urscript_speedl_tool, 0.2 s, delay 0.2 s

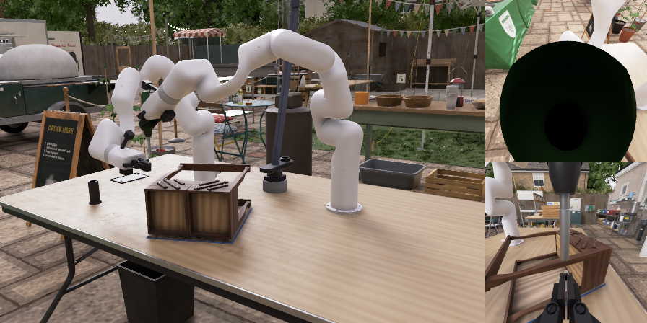R -349 367 1498, 79 12 -60, -60 0 -80, 2. L -319 213 1477, -58 63 52, 67 0 74, 29. Camera 544, -1 23 97, 100 3 0

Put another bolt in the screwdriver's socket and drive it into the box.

speedl(in_tool([0.000, 0.000, 0.001, 0.00, 0.00, 0.00]), a=5) # right
rq_move(255) # right
speedl(in_tool([0.000, 0.000, 0.000, 0.00, 0.00, 0.00]), a=5) # left
rq_move(255) # left
